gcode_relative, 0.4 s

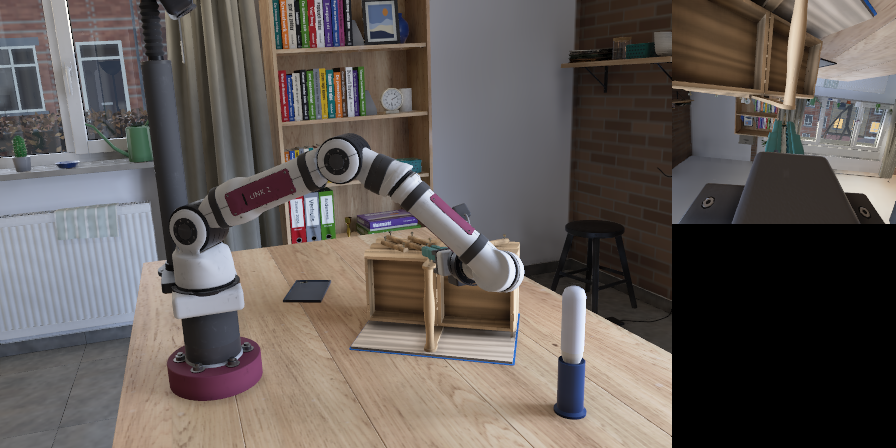R 408 -62 207, 1 99 -14, -100 0 -2, 6. Camera -18 -1036 523, 24 94 -23, 96 -26 -6

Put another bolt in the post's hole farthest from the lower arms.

G91 G1 X-1.5 Y-0.1 Z-5.2 A0.0 B0.0 C0.0 S0.0
